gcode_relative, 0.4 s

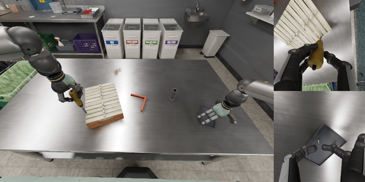R 488 -510 29, 0 0 -100, -23 97 0, 11, tips 0 -15 129, 23 102 130, 0 13 131, -23 101 131. L 477 339 256, 10 3 -99, -90 43 -8, 30, tips 0 19 144, 23 -12 144, 0 -29 146, -23 -14 145. Base. Camera 132 1 698, 66 1 -75, 2 -100 0

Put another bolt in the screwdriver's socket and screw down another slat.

T1 G91 G1 X1.3 Y0.0 Z-8.6 A0.1 B0.1 C1.4 S11.0
T2 G91 G1 X-4.8 Y2.8 Z5.3 A-0.8 B-1.4 C0.0 S14.7
T2 M100 (index) 0.0 -0.9 0.7
